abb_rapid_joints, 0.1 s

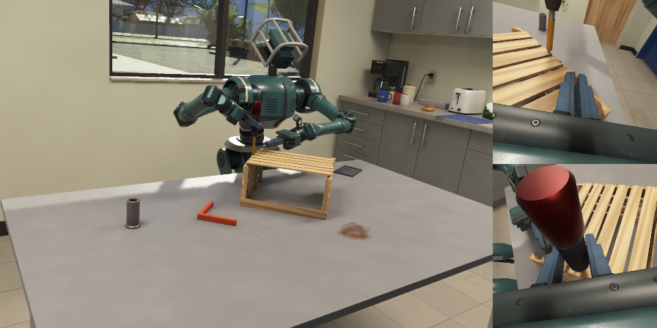R joints 46 70 -19 80 -52 91 -61, 472 -377 274, 26 84 -48, 96 -29 -1, 29. L joints 75 2 -88 80 -55 17 -52, 420 -275 181, -3 -98 -21, -100 4 -1, 4. Torso joints 303. Base. Camera 1801 -1319 589, -79 54 -28, 54 84 8
T_ROB_R: MoveAbsJ [46.5,69.6,-19.1,80.0,-52.3,91.1,-61.2], vmax, fine, tool0;
T_ROB_R: g_MoveTo 29.0;
T_ROB_L: MoveAbsJ [74.8,1.6,-88.4,80.3,-54.8,16.8,-52.2], vmax, fine, tool0;
T_ROB_L: g_MoveTo 4.3;
Set_torso [302.9];
Set_base [0.0,0.0,0.0];

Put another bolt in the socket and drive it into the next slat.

T_ROB_R: MoveAbsJ [46.2,69.6,-19.1,79.8,-52.2,91.0,-61.5], vmax, fine, tool0;
T_ROB_R: g_MoveTo 0.1;
T_ROB_L: MoveAbsJ [74.8,1.6,-88.4,80.2,-54.8,16.9,-52.2], vmax, fine, tool0;
T_ROB_L: g_MoveTo 7.2;
Set_base [-0.1,-0.1,0.0];
